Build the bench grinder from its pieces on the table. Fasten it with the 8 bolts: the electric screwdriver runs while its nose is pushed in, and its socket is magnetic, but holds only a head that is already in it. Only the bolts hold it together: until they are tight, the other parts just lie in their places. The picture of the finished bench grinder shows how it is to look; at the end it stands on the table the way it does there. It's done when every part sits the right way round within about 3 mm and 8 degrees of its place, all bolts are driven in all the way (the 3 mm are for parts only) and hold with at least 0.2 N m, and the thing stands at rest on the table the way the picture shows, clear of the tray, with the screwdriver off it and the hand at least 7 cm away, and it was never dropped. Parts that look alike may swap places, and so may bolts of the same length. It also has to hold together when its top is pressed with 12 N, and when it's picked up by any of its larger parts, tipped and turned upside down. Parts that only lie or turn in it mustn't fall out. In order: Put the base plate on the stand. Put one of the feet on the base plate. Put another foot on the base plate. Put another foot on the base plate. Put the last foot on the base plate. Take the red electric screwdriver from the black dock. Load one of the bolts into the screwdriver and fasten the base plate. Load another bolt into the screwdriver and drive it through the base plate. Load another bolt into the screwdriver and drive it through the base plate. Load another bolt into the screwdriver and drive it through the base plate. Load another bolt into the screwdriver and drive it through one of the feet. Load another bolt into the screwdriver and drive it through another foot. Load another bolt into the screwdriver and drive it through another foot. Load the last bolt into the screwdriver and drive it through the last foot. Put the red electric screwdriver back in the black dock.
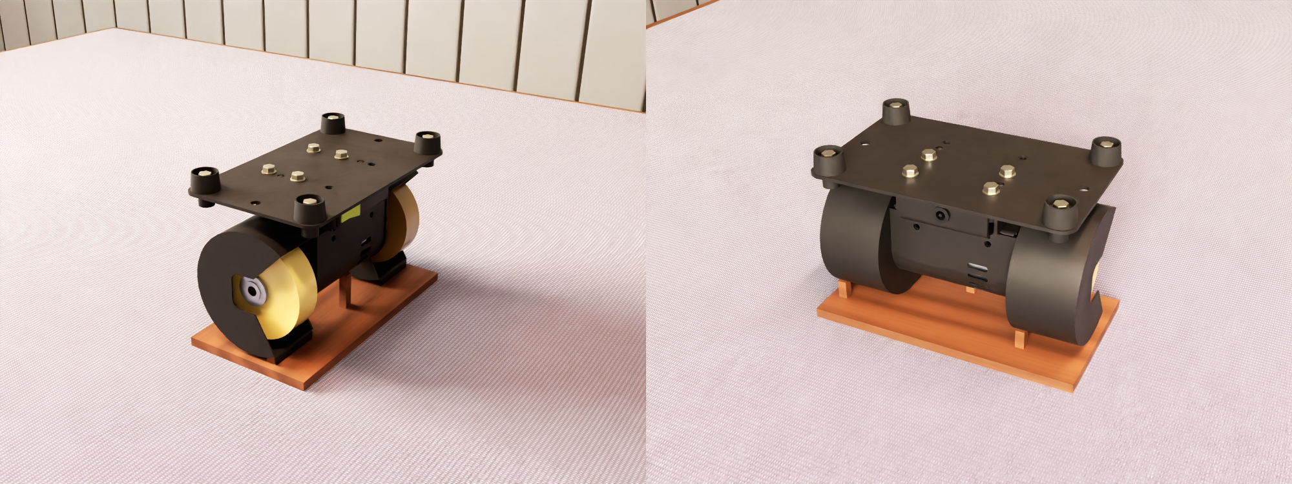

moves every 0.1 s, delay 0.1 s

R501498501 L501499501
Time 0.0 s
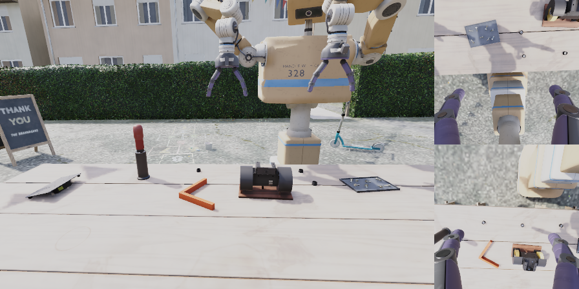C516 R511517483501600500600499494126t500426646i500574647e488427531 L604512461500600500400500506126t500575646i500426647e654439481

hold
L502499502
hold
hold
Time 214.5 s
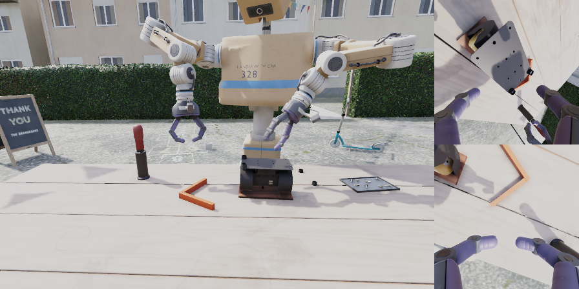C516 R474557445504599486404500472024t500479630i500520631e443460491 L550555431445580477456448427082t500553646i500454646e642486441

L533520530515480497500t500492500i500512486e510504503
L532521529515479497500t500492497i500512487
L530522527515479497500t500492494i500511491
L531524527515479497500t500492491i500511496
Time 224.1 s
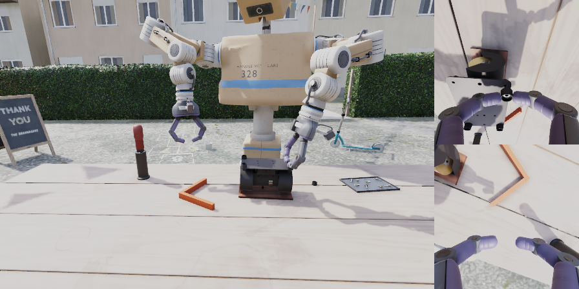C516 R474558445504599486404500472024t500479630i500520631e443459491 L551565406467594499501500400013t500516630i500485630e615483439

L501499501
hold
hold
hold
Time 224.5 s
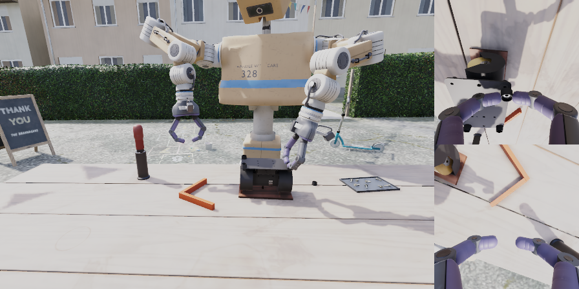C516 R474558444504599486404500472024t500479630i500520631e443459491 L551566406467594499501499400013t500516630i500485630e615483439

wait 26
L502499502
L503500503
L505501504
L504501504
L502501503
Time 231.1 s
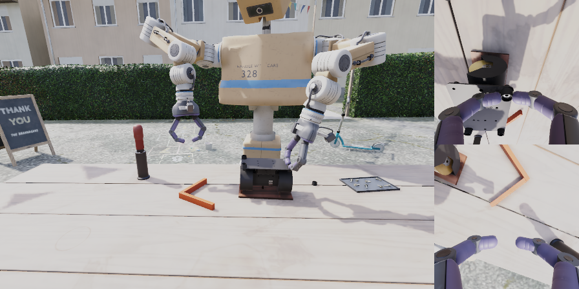C516 R474558444504599486404500472024t500479630i500520631e443459491 L553567407467594499501499400013t500516630i500485630e617484439

hold
hold
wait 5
Li500501500
hold
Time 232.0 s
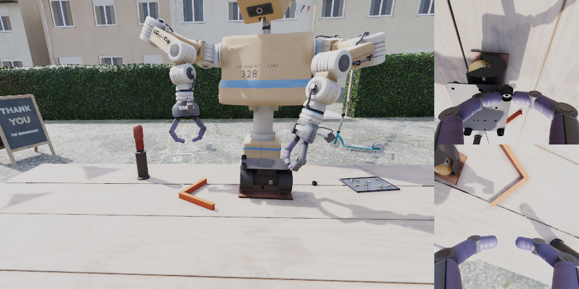C516 R474558444504599486404500472024t500479630i500520631e443459491 L552567406467594499501499400013t500516630i500485630e617484439

hold
hold
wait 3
Li500502499
hold
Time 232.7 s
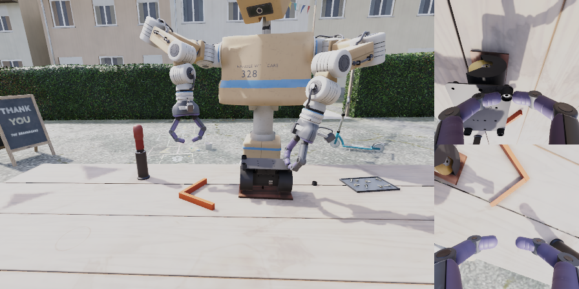C516 R474558444504599486404500472024t500479630i500520631e443459491 L552567406467594499501499400014t500516630i500485630e617484439

hold
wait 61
Li500501500
Lt500501500i500499500
Lt500502500i500498500
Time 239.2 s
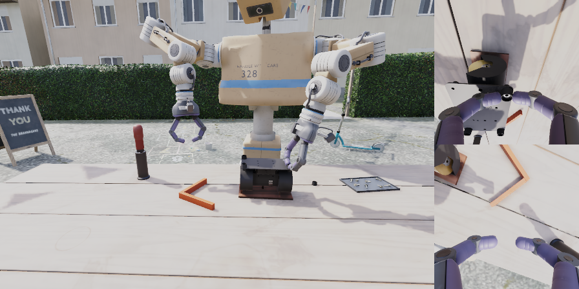C516 R474558444504599486404500472024t500479630i500520631e443459491 L552567406467594499501499400013t500516630i500485630e617484439

Lt500502500
hold
Li500499500
hold
Lt500502500i500497500
L501498502
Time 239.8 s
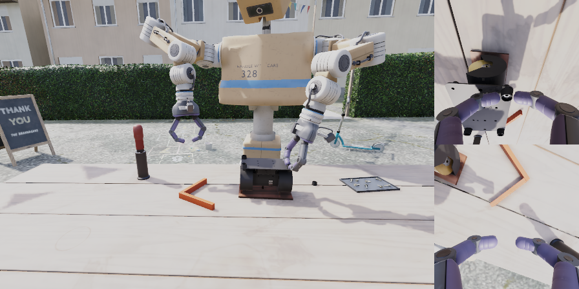C516 R474558444504599486404500472024t500479630i500520631e443459491 L552567406467594499501499400018t500518630i500483630e617484439

L501497502t500503500i500497500
L502492503500499501500
L504487504
L510487508500498502500
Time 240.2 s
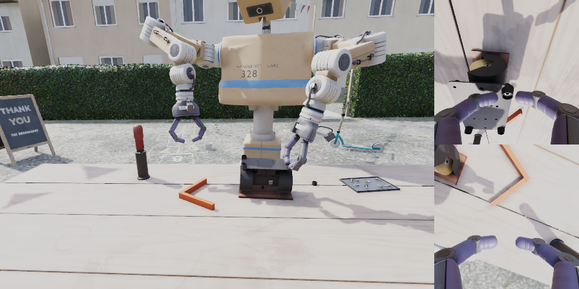C516 R474558444504599486404500472024t500479630i500520631e443459491 L553565407466594499502499400024t500521630i500480630e619483439

L516489514500496503500
L524496519500495504500e541503502
L530504522500494505500
L532513525500493506500
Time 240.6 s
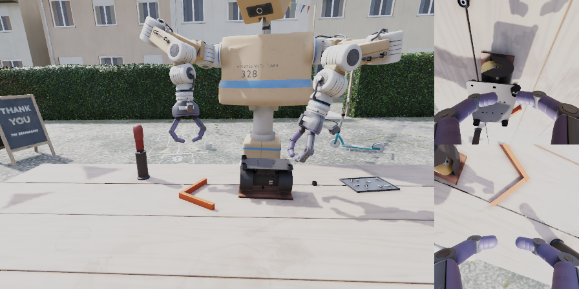C516 R474558445504599487404500472024t500479630i500520631e443460491 L561562413462592495509499400024t500521630i500480630e637484439

L531519526500493506500
L530526526500493506500
L527530524499494506500
L524532520499494506500
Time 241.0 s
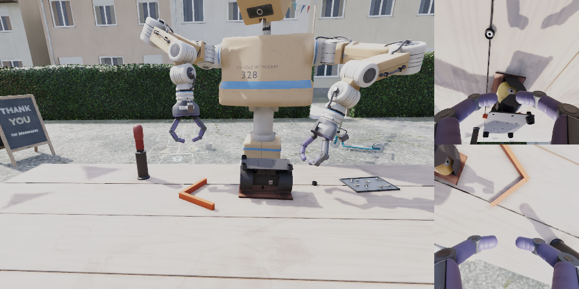C516 R474557445504599486404500472024t500479630i500520631e443460491 L574572423455589490520499402024t500521630i500480630e656493447

L520533517500494505500
L514528512500496504500
L509522508499497503500e507511510
L506514504
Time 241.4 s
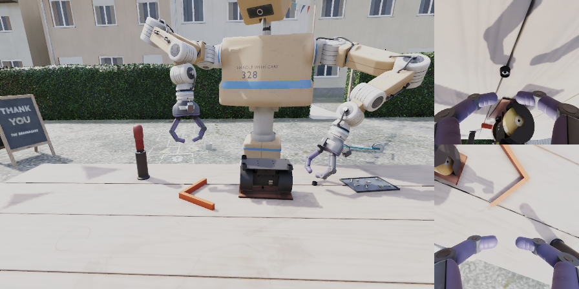C516 R474557444504599487404500473024t500479630i500520631e443460491 L582586429450585486527500404024t500521630i500480630e664501454

L503508502
hold
L499499501
hold
